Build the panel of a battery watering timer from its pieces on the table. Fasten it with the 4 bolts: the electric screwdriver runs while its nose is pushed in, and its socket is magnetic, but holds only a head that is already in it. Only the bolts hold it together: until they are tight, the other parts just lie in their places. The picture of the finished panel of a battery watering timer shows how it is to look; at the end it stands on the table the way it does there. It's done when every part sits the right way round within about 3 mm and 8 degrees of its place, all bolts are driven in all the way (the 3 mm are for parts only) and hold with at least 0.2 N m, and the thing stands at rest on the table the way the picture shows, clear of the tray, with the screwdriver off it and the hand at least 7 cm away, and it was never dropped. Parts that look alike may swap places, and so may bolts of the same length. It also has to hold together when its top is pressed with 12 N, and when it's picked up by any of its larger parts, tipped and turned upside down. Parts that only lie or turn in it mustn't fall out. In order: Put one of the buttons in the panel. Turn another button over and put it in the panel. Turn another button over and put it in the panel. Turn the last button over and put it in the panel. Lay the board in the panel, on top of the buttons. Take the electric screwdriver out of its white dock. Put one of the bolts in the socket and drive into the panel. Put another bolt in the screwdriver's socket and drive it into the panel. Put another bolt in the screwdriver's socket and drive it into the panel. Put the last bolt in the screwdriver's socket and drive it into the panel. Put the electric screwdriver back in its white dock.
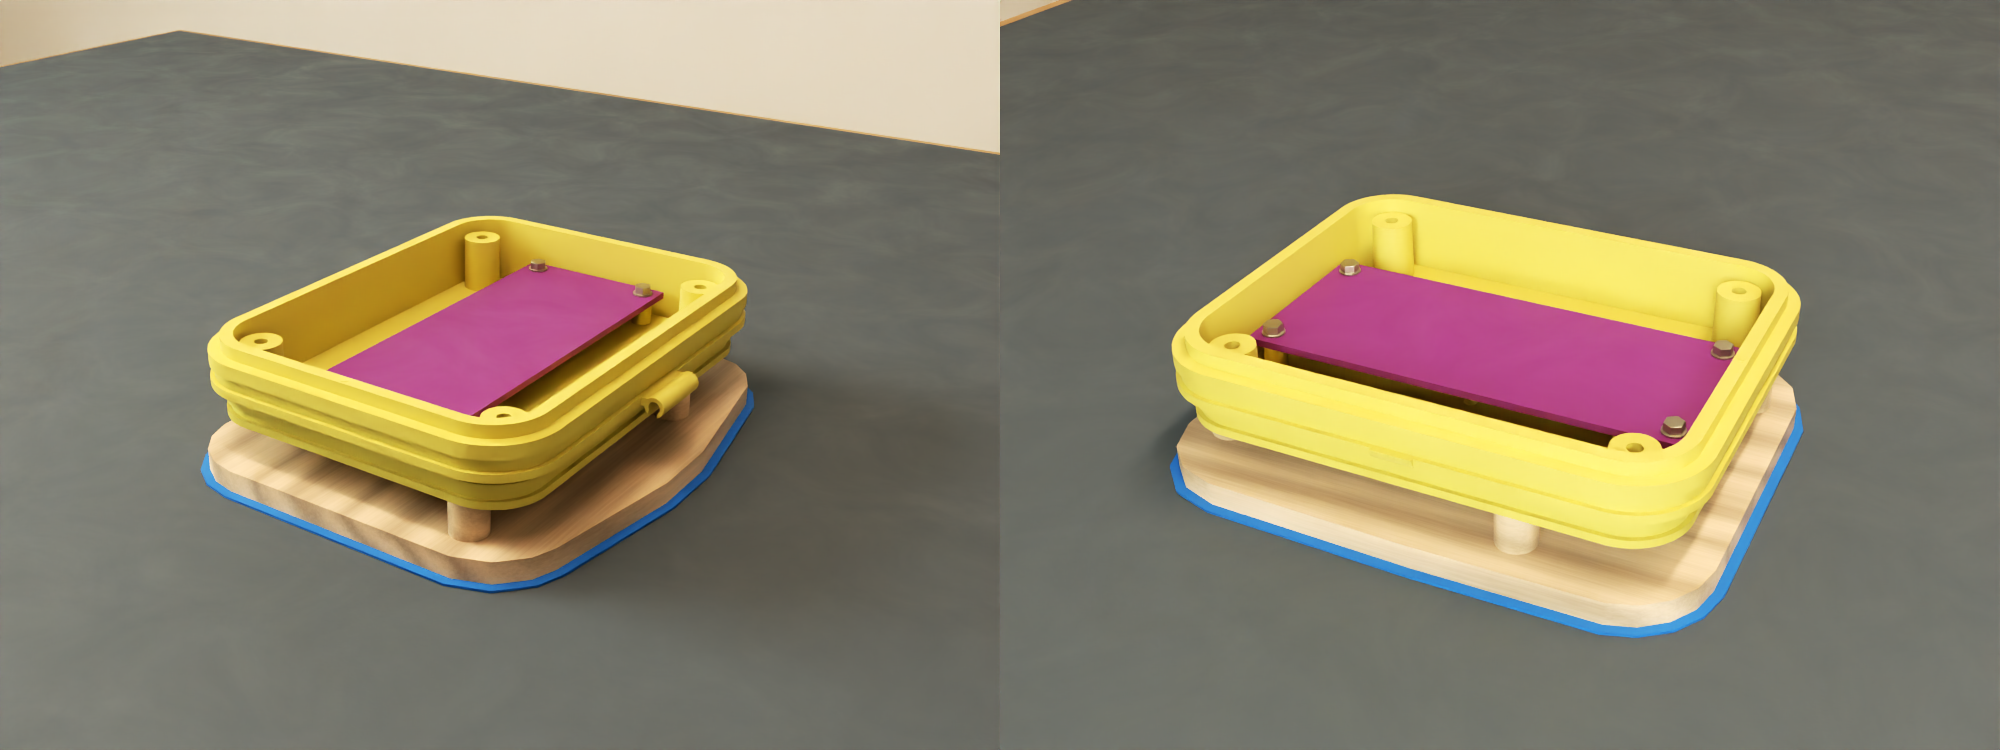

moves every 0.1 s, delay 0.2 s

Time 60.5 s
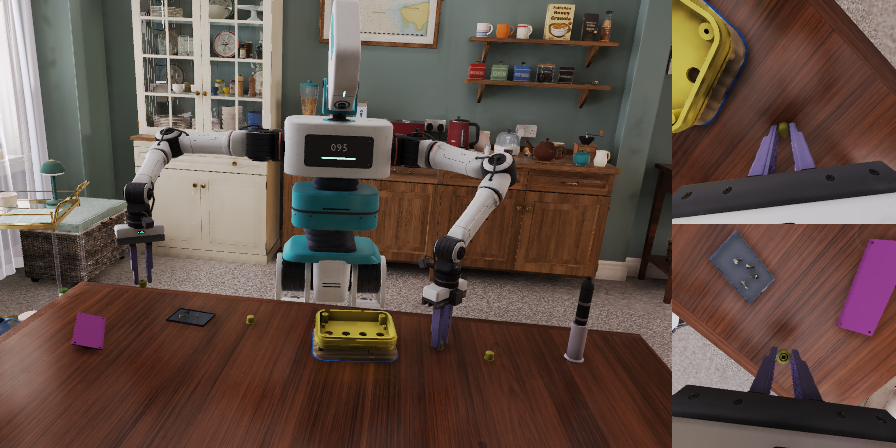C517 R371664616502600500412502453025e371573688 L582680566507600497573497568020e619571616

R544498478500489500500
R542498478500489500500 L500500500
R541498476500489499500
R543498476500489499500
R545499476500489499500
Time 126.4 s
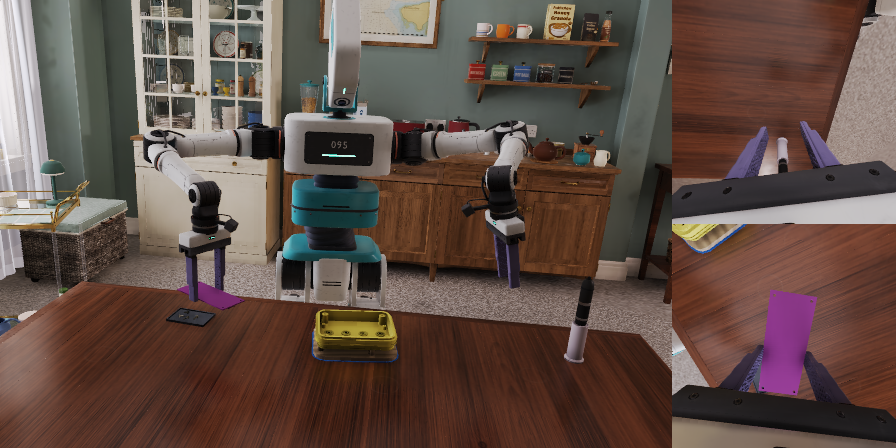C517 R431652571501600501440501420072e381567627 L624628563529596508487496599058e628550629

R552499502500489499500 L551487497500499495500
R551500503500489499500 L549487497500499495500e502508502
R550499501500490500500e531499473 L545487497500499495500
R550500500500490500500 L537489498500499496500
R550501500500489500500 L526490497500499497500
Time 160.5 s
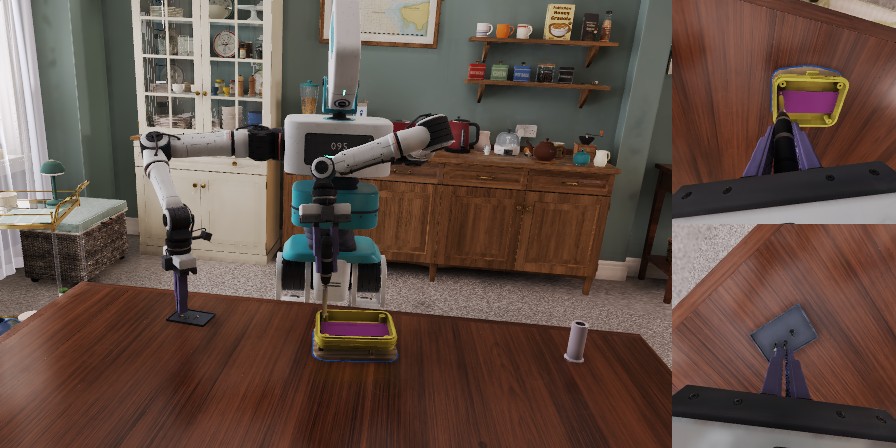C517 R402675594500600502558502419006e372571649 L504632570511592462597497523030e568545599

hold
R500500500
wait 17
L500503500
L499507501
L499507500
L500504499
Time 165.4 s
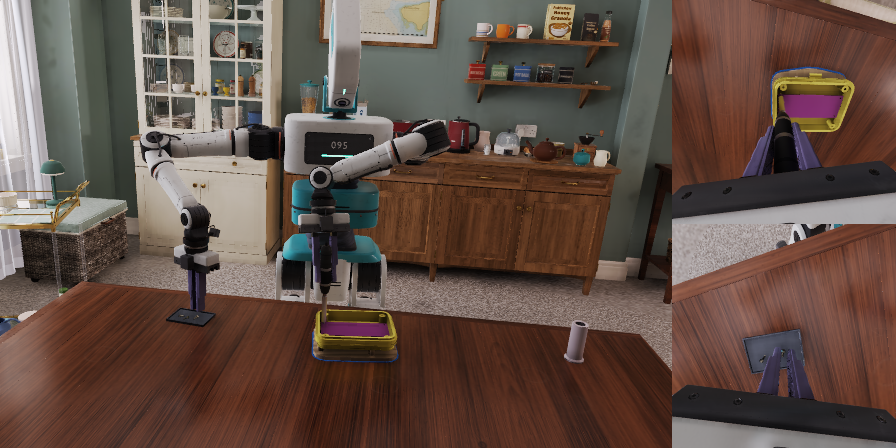C517 R411675598498600501584502446012e372571647 L504639570512592462597497523030e566549598

L500505500
hold
hold
hold
L500505500
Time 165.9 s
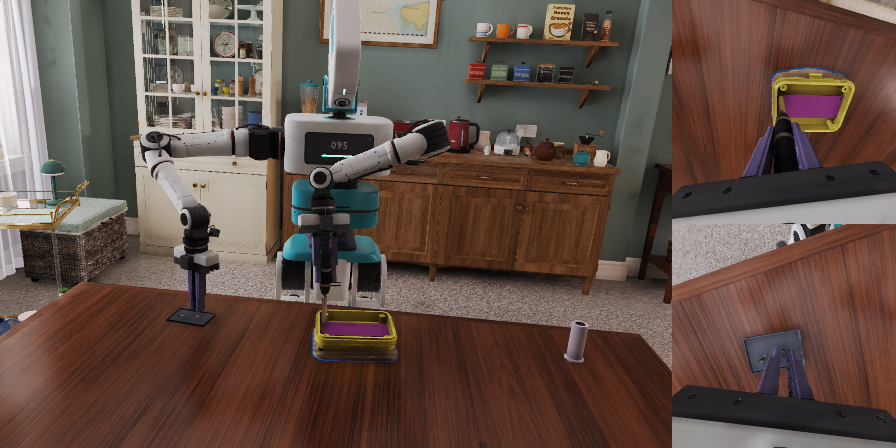C517 R411675598498600501584502446012e372571647 L503639570512592462597497523030e566549598

hold
L500505500
hold
L500505500
hold
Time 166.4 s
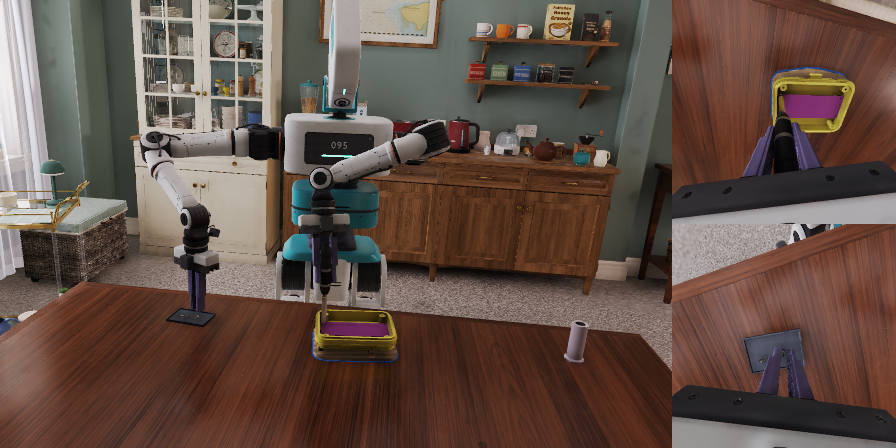C517 R411675598498600501584502446012e372571647 L504639570512592462597497523030e566549598

L500505500
hold
L500505500
hold
L500505500
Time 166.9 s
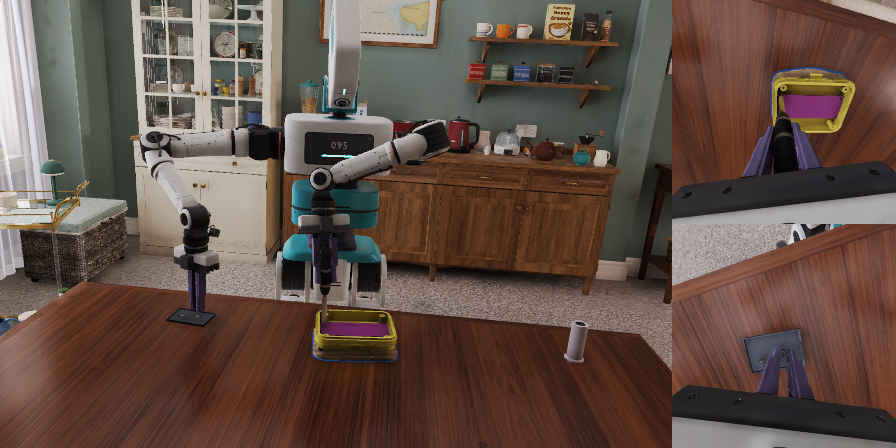C517 R411675598498600501584502446012e372571647 L504640570512592462597497523030e566549598

hold
hold
hold
hold
hold
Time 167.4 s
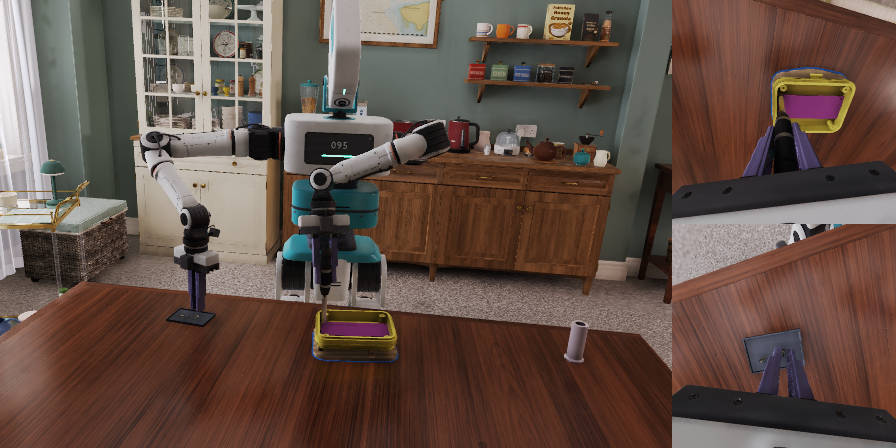C517 R411675598498600501584502446012e372571647 L504640570512592462597497523030e566549598

hold
hold
hold
hold
hold
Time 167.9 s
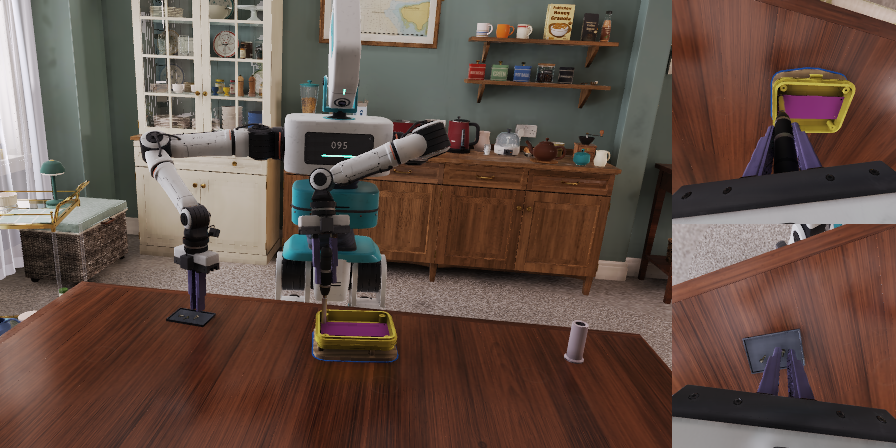C517 R411675598498600501584502446012e372571647 L504640570512592462597497523030e566549598

hold
hold
hold
hold
hold
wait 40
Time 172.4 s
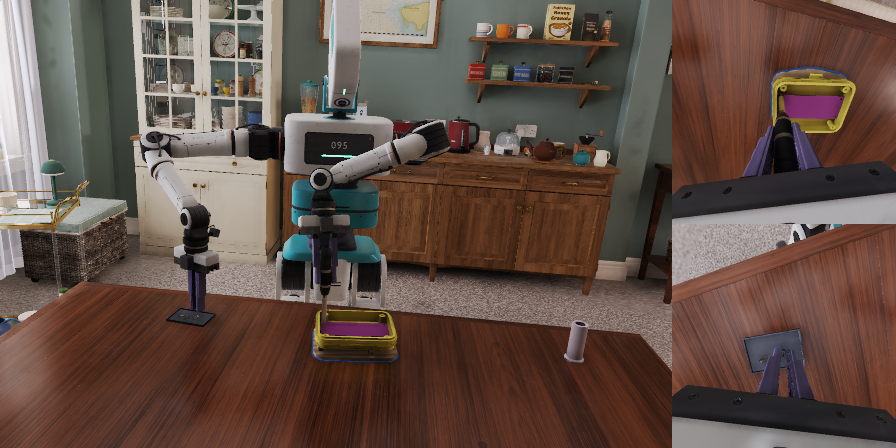C517 R411675598498600501584502446012e372571647 L504640570512592462597497523030e566549598

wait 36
R500504500
R499509500
R499512500
R499510500
R500508500
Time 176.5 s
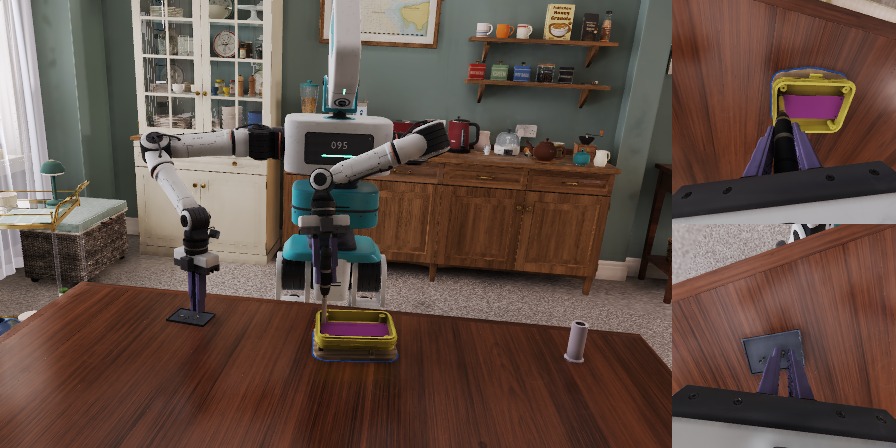C517 R410677598498600501584502446012e372571646 L504640570512592462597497523030e566549598

R500508500
R500507499
hold
R500501500
R500500500500500500496
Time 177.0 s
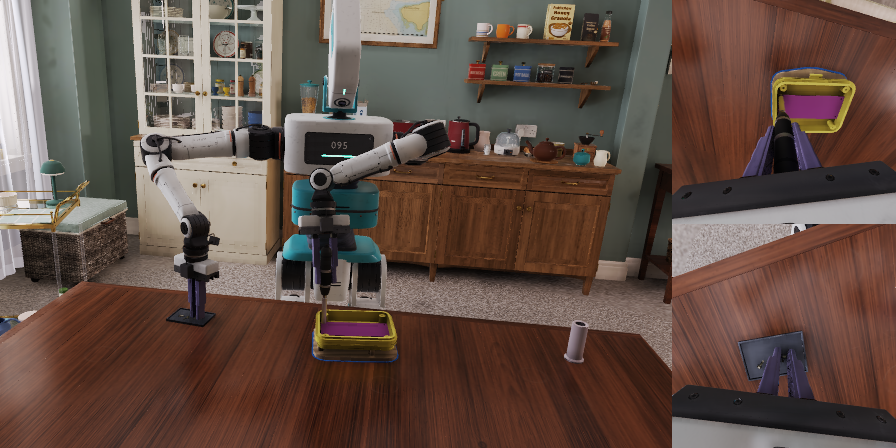C517 R410682598498600501584502446012e373573644 L504640570512592462597497523030e566549598

hold
hold
hold
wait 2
R500500500500500500497
hold
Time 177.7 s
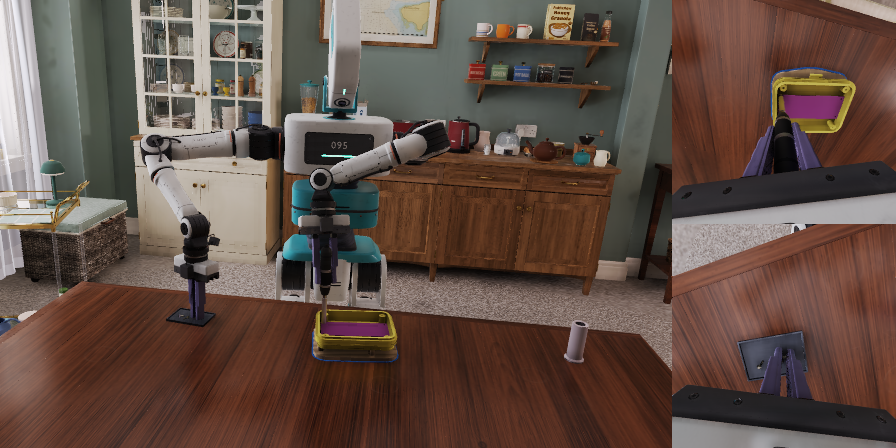C517 R410682598498600501584502446009e373573644 L504640570512592462597497523030e566549598

hold
hold
R501496500
R502490500
R504492499
R506500499
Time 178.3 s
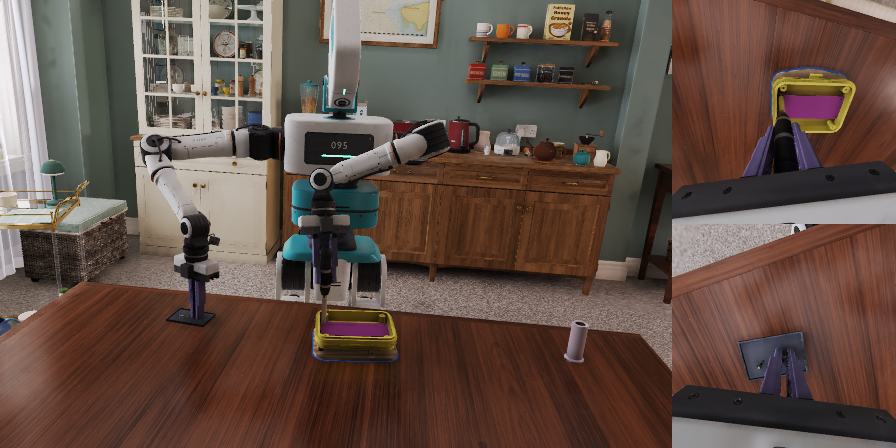C517 R411681598498600501584502446008e373572645 L504640570512592462597497523030e566549598

R506506500
R502508500501500500505
R500506500
hold
hold
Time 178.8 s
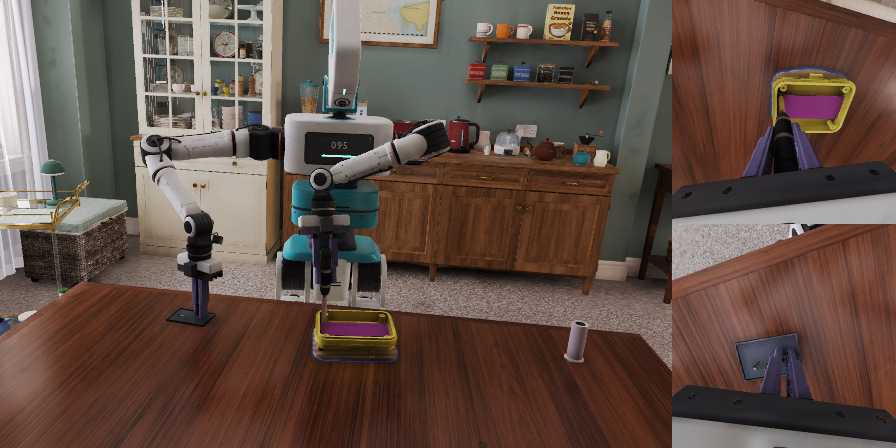C517 R413681598498600501584502446008e373573643 L504640570512592462597497523030e566549598

hold
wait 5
R500499499500500500496
R500491497
R498485495
R495486491500500500505
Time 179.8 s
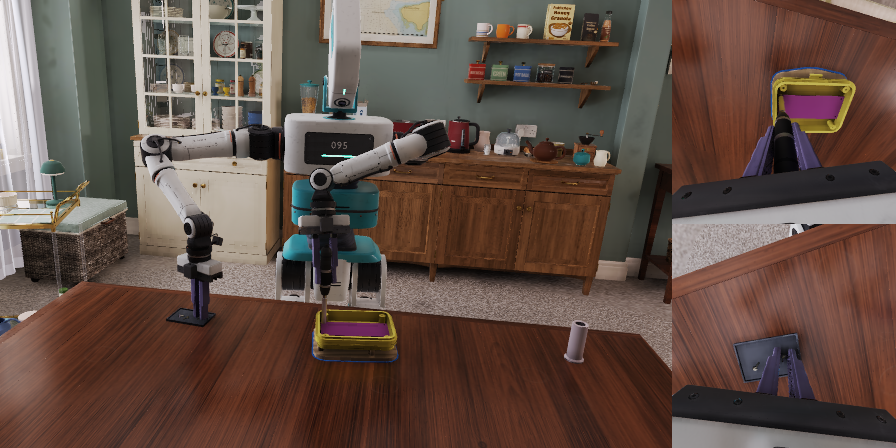C517 R413681598498600501584502446013e373573643 L504640570512592462597497523030e566549598

R493492489500500499514
R495497493
hold
R500500499
R500500499500500501504
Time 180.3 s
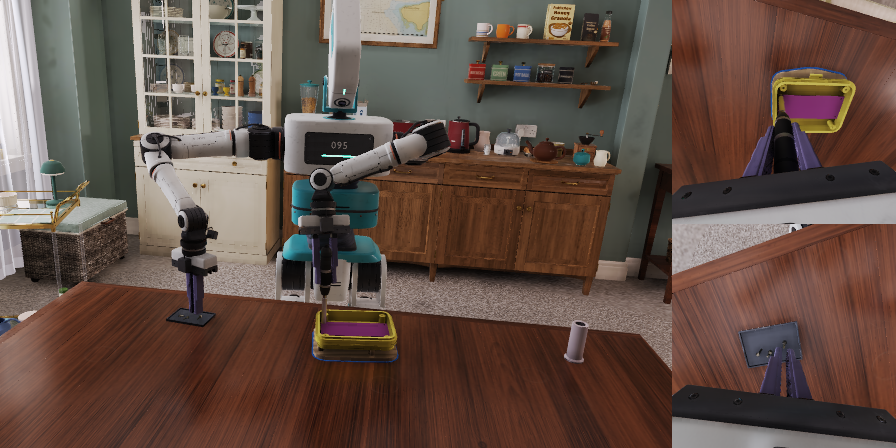C517 R410675594499600501584501446008e373571644 L504640570512592462597497523030e566549598

R500500500500500501487
hold
hold
hold
hold
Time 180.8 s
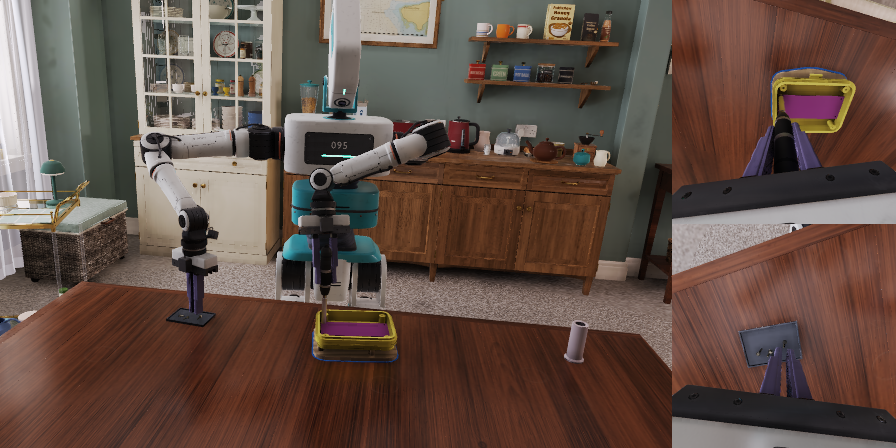C517 R410675594498600501584502446009e373571644 L504640570512592462597497523030e566549598

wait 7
R500505500
R500512501
R500513501
R499510500e502499495
R499508500
R499507500
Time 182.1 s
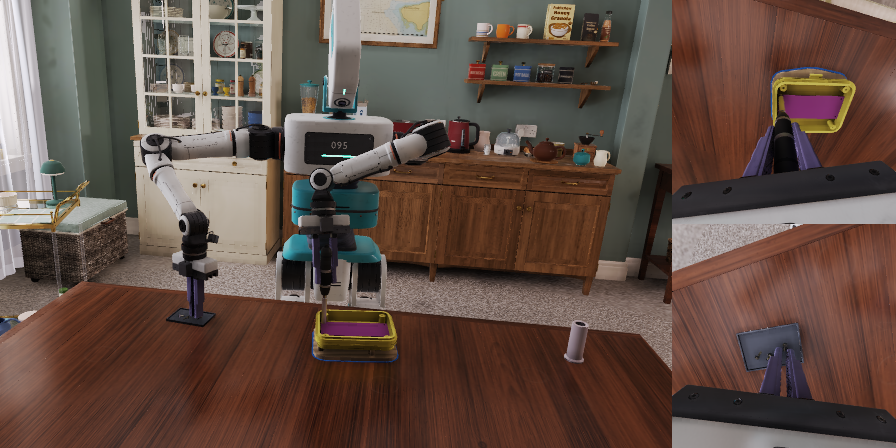C517 R410679594498600501584502446009e373573643 L504640570512592462597497523030e566549598

R499506500
hold
R500502500500500500491
hold
hold
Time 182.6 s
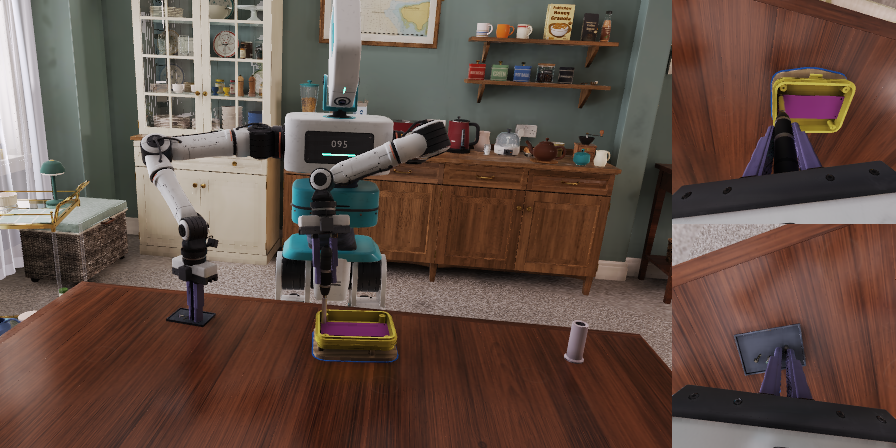C517 R410682594498600501584502446009e374572641 L504640570512592462597497523030e566549598

hold
hold
hold
hold
hold
hold
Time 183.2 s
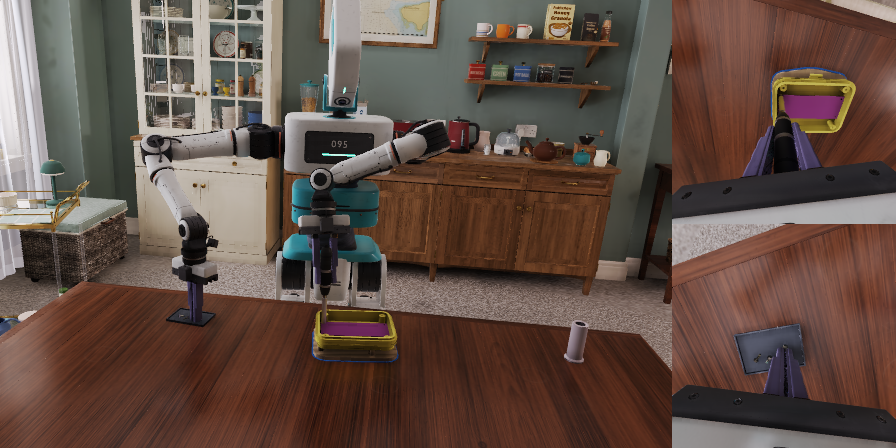C517 R410682594499600501584502446002e374572641 L504640570512592462597497523030e566549598

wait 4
R500496500 L500501500
R500485500 L499495500
R503473499500501498500 L499488500
R507466500501503496500 L500482500
R515467501502507491500 L501475501
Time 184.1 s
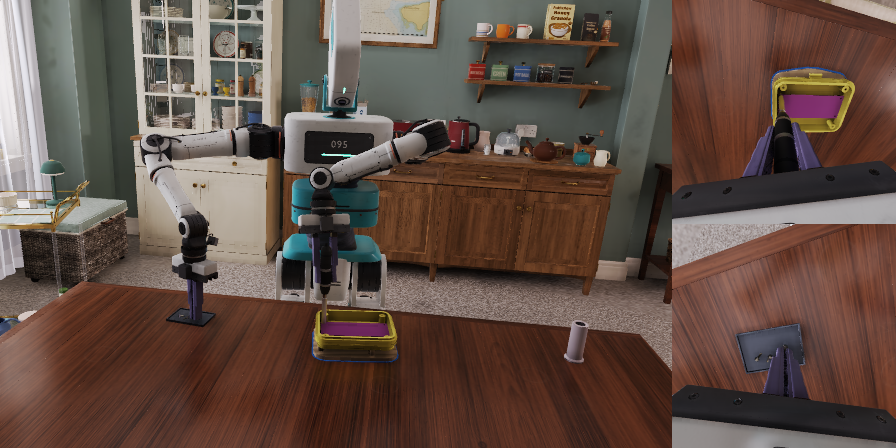C517 R410679594498600501584502446003e373572643 L504639570512592462597497523030e566548598

R527474502503512483500 L500468503
R537483503504515477500 L494464509
R541491503506517475500 L484466518
R542496503508517474500 L476471525
R542496503509517474500 L472476529
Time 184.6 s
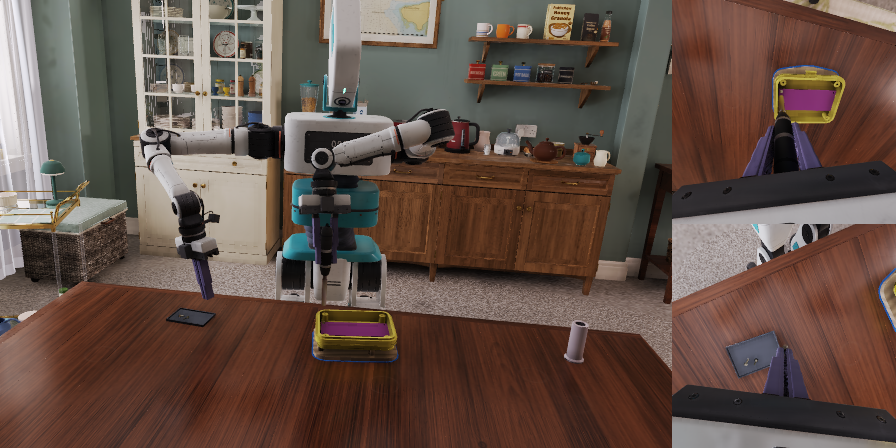C517 R422664595523597503572485432003e371569651 L503624572511592462597498523030e568541600

R542495503511516474500 L472481530
R541494503512515474500 L474484527
R541494502514513474500 L481491519
R541493502515512475500e506513483 L490501509
R542492503516511475500 L497506503e495502502
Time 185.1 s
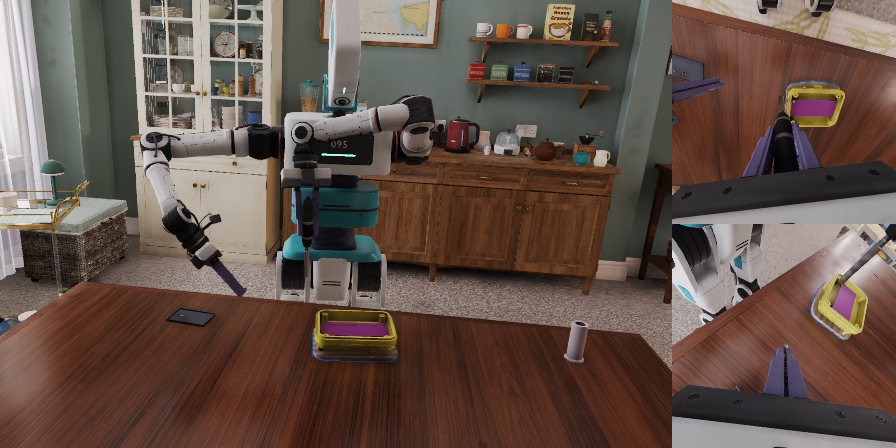C517 R446661597567574505536473411003e372572649 L489612587512592462597497523030e555534604

R541491502517510475500
R539493502516508477500
R535497502512505483500 L500500500
R531498502508503488500
R527498502506502493500
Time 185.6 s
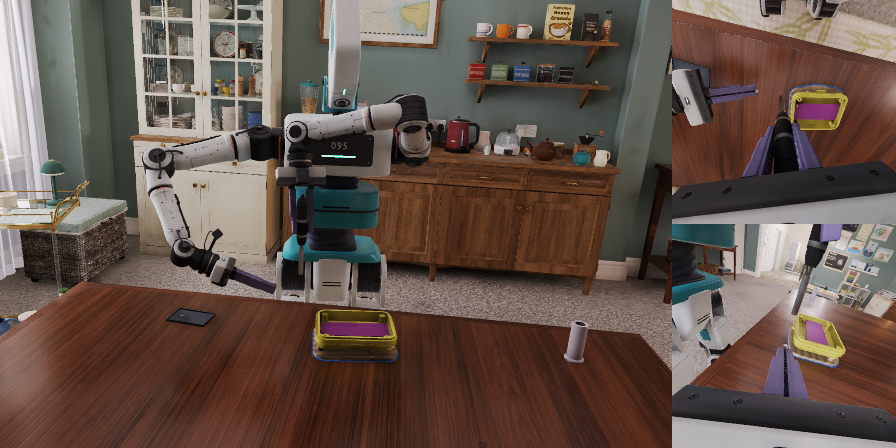C517 R469657598594534506509492401003e377583638 L486613590512592462597497523030e552534605

R523498502504501496500
R519499501
R512501501
R505500501
R501500500
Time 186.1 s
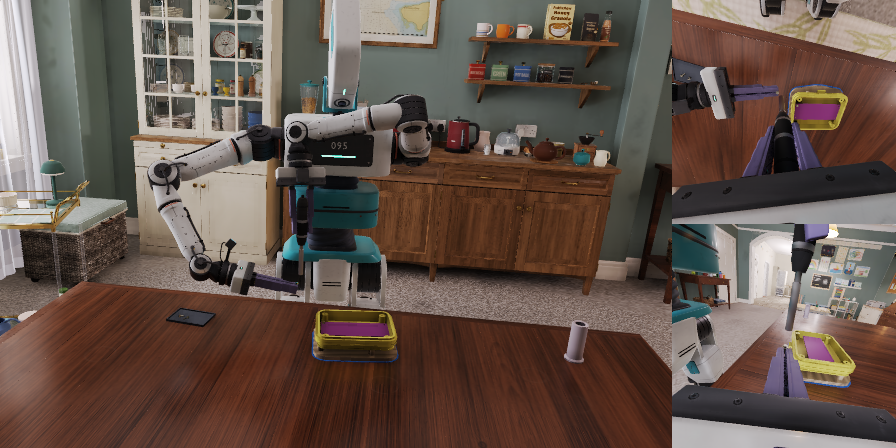C517 R483656598598520506506501400003e381590633 L486613590511592462597497523030e552534605

hold
hold
hold
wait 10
L500501500
L500506501
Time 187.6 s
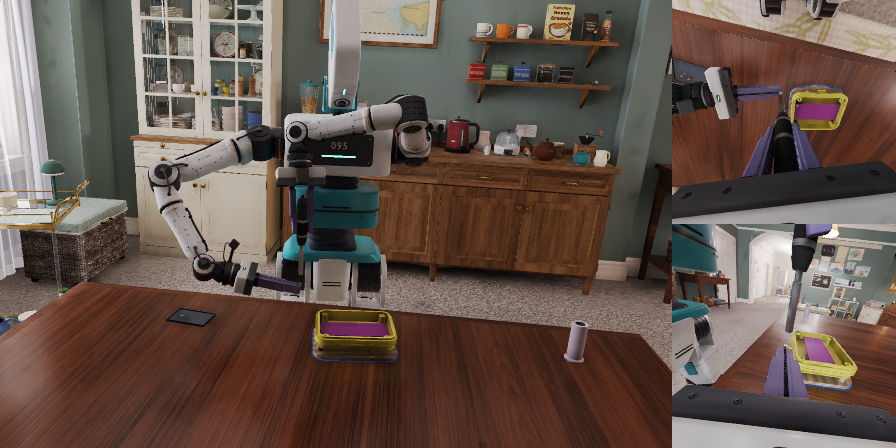C517 R484656598598520506506501400003e382591633 L486613590511592462597497523030e552534605

L499511501
L499512501
L499510500
L500507500
L500504501
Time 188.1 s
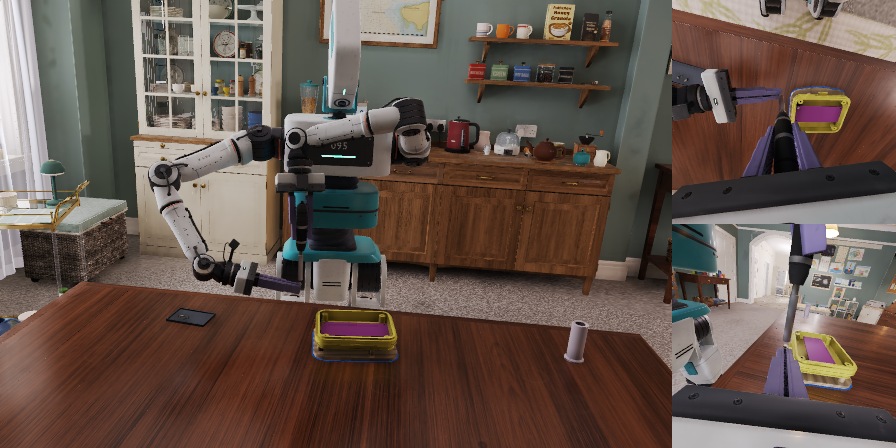C517 R484656598598520506506501400003e382591633 L486618590512592462597497523030e551536604

L500503501
L501503501
L501505500
L501506500
L500506500
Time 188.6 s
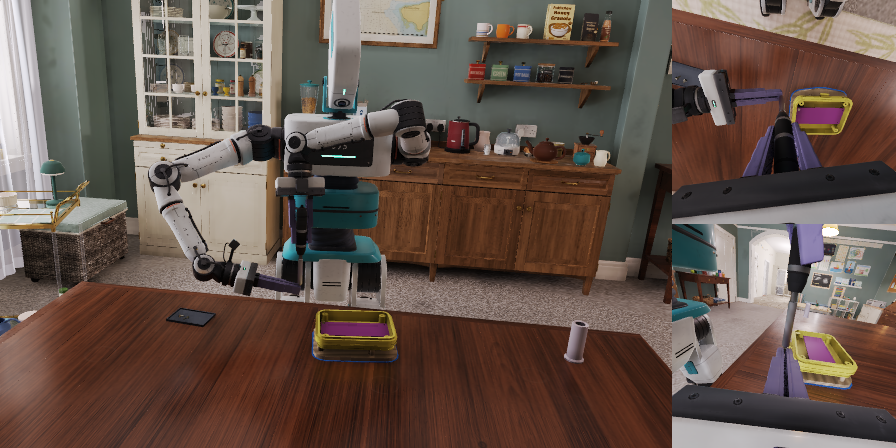C517 R484657598598521506506501400003e382591633 L486620590511592462597498523030e551537604

L500506500
hold
L501503500
L501499500
L500497500
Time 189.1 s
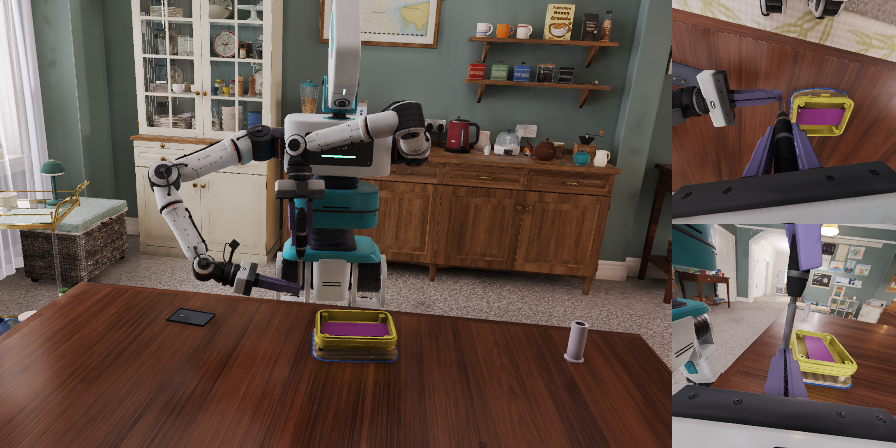C517 R484657598598521506505501400002e382591633 L486622590511592462597498523030e550538603

hold
hold
hold
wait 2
R500500500500500500518
hold
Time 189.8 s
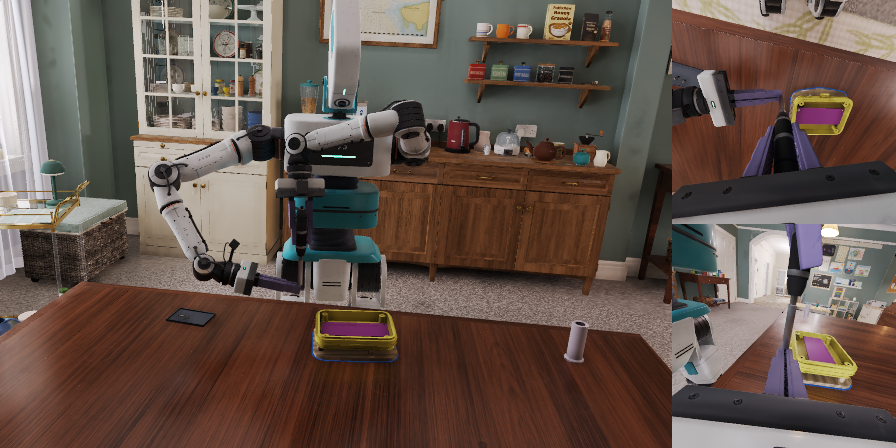C517 R484656598598520506506501400002e382591633 L486621590511592462597497523030e550538604

hold
hold
hold
hold
hold
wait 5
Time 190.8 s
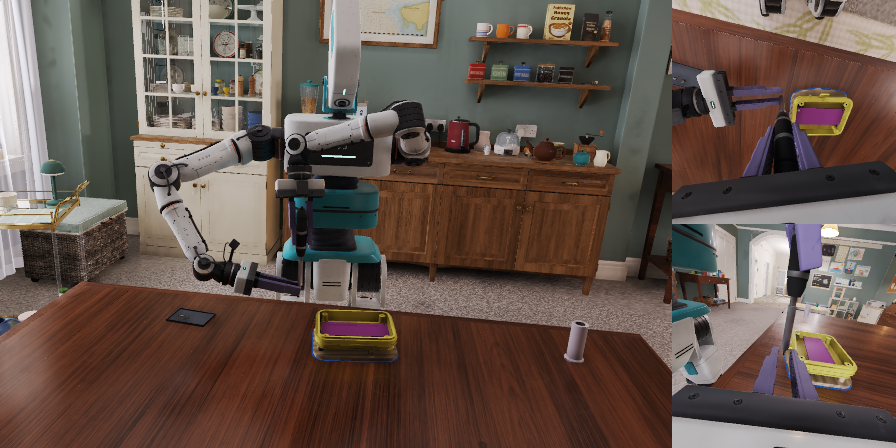C517 R484656598598520506506501400020e382591633 L486621590511592462597497523030e550538604

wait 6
R498499500 L501498500
R489497500 L501491500
R477496499500500500493 L504484499
R464497498498500504500 L514486493
R456499497497499510500e486476514 L525493487
R453506498495498519500 L534500482
R452511498492496527500 L539504481
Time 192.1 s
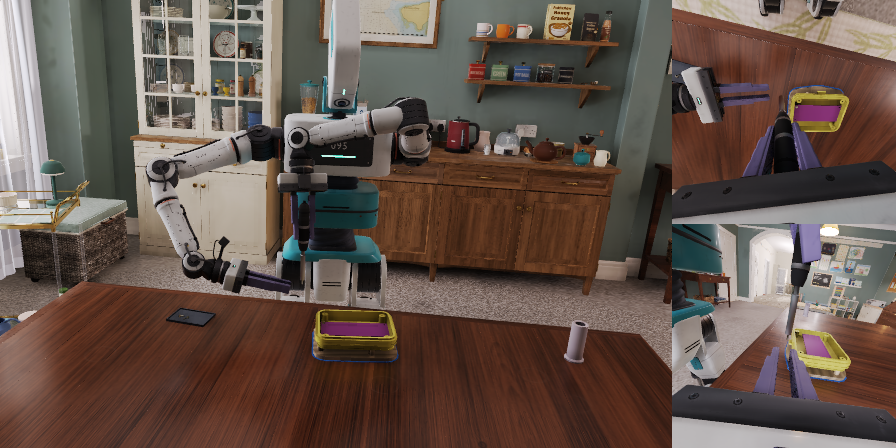C517 R475655598597523505505500400013e379587637 L489616589511592462597497523030e554535604

R450512498491495531500 L541505480
R449510497492495532500 L541505479e538501502
R449509498493494532500 L541504478
R449510499493493532500 L541503478
R448509500494493532500 L542503479
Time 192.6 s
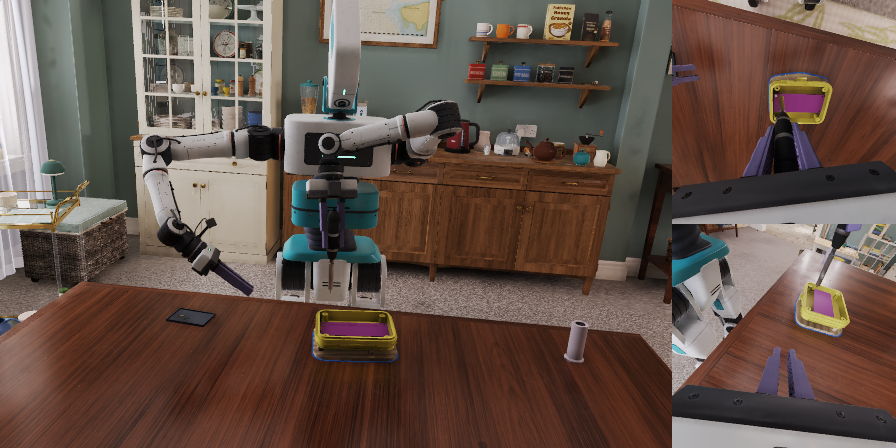C517 R448660597574567505514491401013e372572649 L509618577511592462597498523030e576536603

R446507500495493532500 L542503480
R447508499496492531500 L543503479
R452511498497492529500 L542503479
R465518499498494522500 L536507482
R478524501499497514500 L527512486e516506507
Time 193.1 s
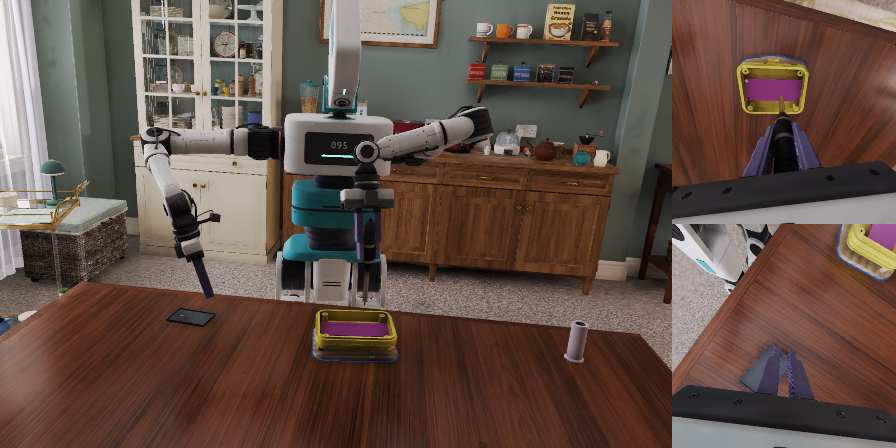C517 R418664597523597503532495405013e370569655 L533621565511592462597498523030e597540607

R489523501500498507500 L515516491
R497517500 L507518496
R500509499 L502518498
R500503500 L500515499
L499508499
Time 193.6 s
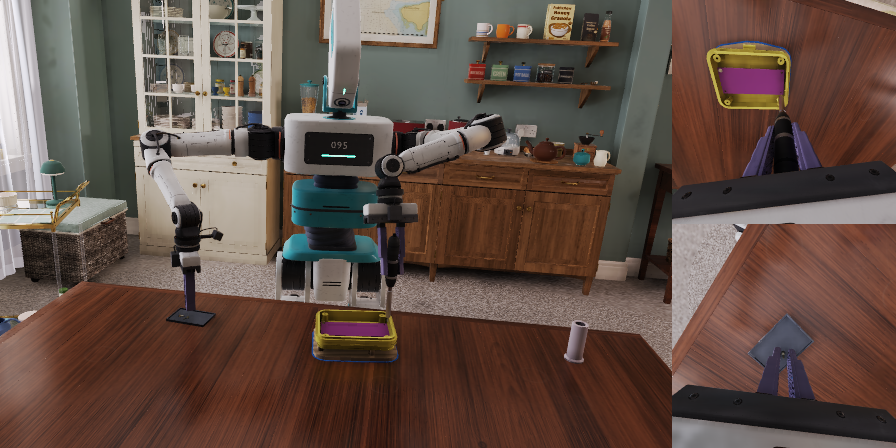C517 R407675597500600502538502408013e371570649 L545628558511592462597497523030e606545610

hold
L500499501
hold
hold
L500499500
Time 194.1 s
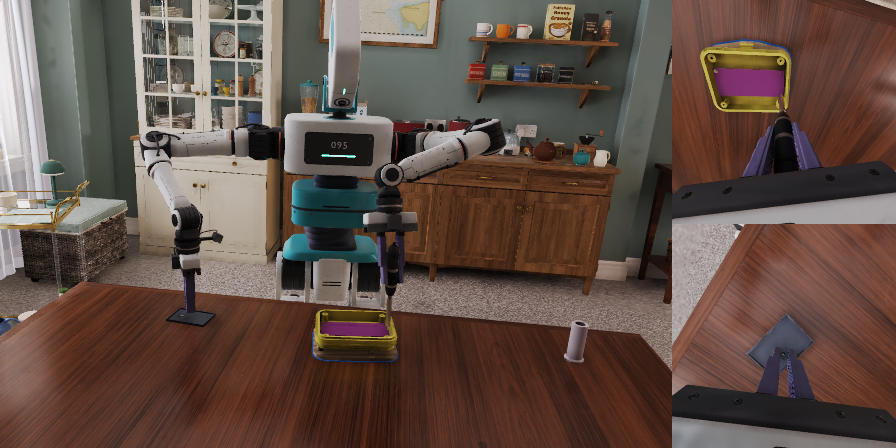C517 R407676597500600502538502408013e372571648 L545633558511592462597497523030e605547609

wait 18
R500504500 L500502499
R500509501 L499506499
R500511501 L499507499
R499509500 L499504499
R499508499e502499494 L500502500
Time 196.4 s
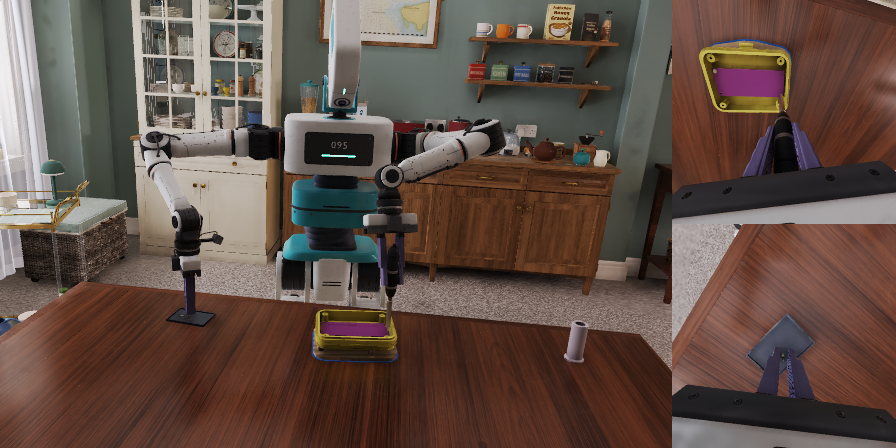C517 R407677597500600502538502408013e372571648 L545634557511592462597497523030e605548609

R500508499500500500495 L501502500
R500505500 L501502500
R500502501 L501502500
L500501500
hold
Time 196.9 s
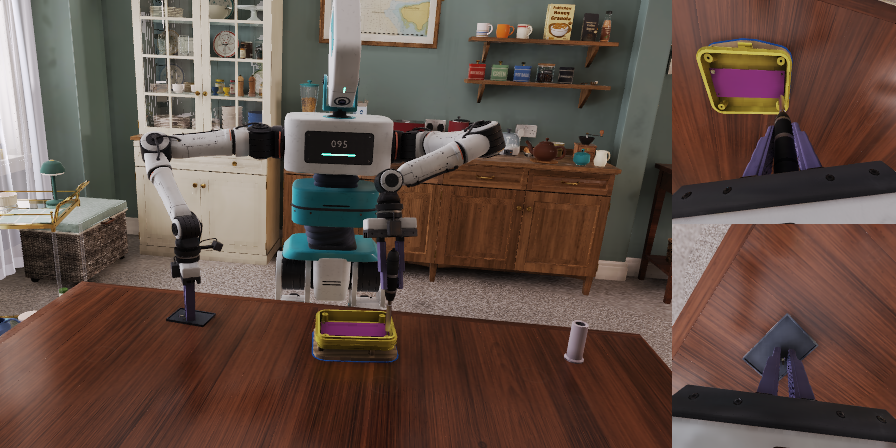C517 R407682597500600502538502408013e373571645 L545636557511592462597497523030e605549608

hold
hold
R500500500500500500497
hold
hold
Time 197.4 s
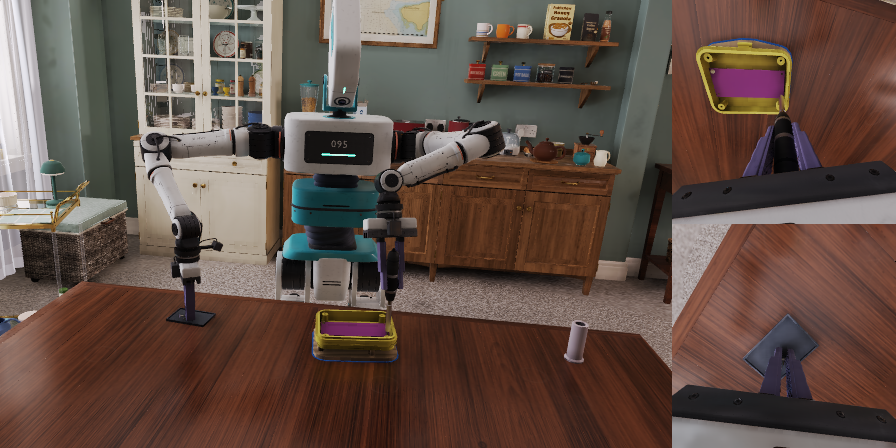C517 R407682597500600502538502408008e373571645 L545636557511592462597497523030e605549608

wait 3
R500497499
R501491499 L499502500
R506490501 L498502499
R513495505 L498502498
R514501505
R510504503 L501502500
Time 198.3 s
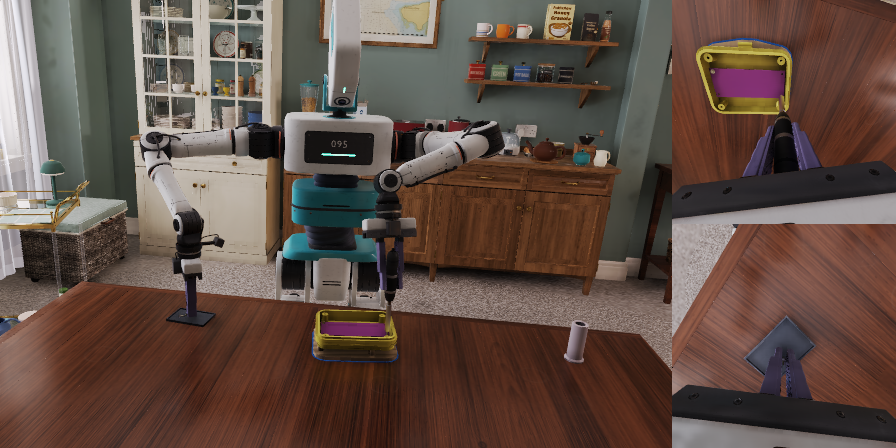C517 R409679598500600502538502408008e372571646 L545636557512592462597497523030e604549608

R505506503
R501508502
R500507501500500500505
hold
hold
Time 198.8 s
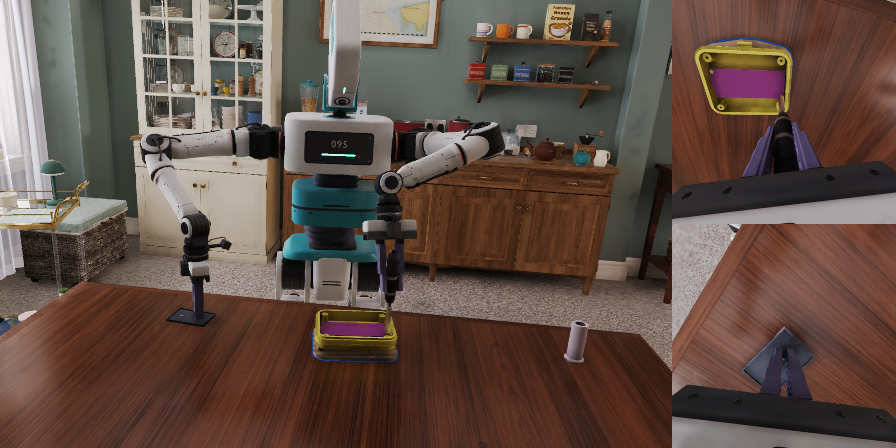C517 R412682599500600502538502408008e373572644 L545637557511592462597498523030e604549608

hold
hold
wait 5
R500496499 L501501500
R499489499500499500496 L501503500
R495486497500494500500 L501504500
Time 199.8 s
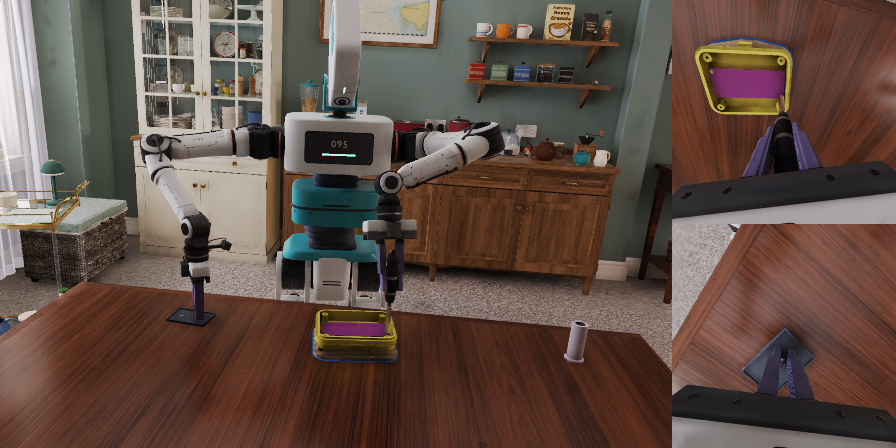C517 R413682599500600502538502408013e373572644 L545637557511592462597498523030e604549608

R489489494500487500500 L501505500
R488493493500486500506 L501507500
R492495494500489500500 L500507500
R496497496500493500500 L500506500
hold
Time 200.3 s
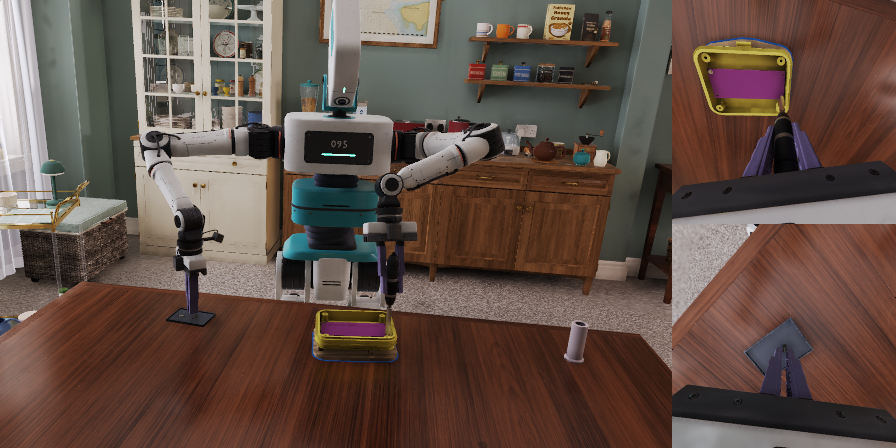C517 R408676597500600502553502415008e372570647 L545639557511592462597498523030e604550608

hold
L500506500
hold
L501505501
hold
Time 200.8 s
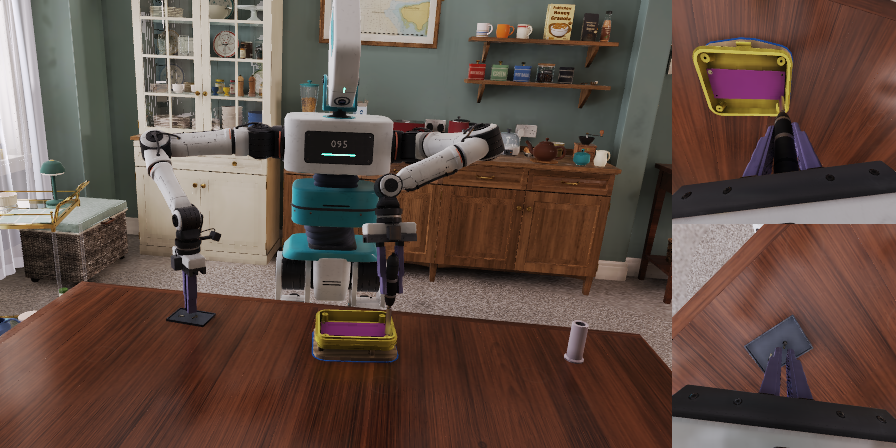C517 R407675596500600502557502418009e372570647 L545639557512592462597497523030e604550607

hold
L501506500
hold
hold
hold
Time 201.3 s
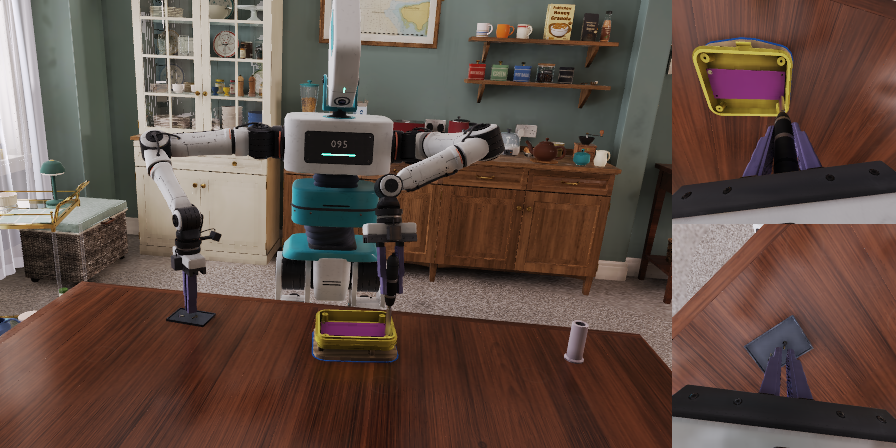C517 R407676596500600502557502418009e372570647 L545639557511592462597498523030e604551607

L501506500
hold
L501506500
hold
hold
